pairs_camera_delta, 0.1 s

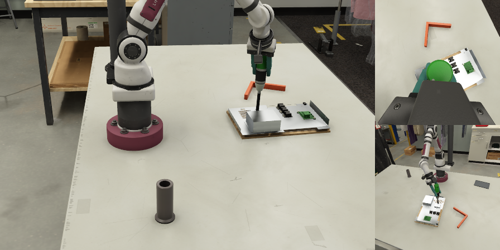R 238 -172 1577, 13 55 83, 95 16 -26, 33. Camera 1496, 2 -88 -47

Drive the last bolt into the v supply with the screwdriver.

position x=+0 y=+2 z=+1 rotation rx=-0.1 ry=+0.0 rz=+0.0 grip=-9
